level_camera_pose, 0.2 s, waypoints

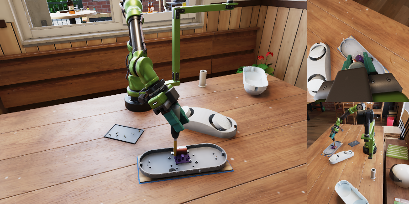R 71 387 547, 54 79 -28, -46 0 -89, 35. Camera 556, -2 49 87, 100 5 0
R518597387554579472454500411035

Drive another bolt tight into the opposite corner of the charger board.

R518597387554579472454500411000
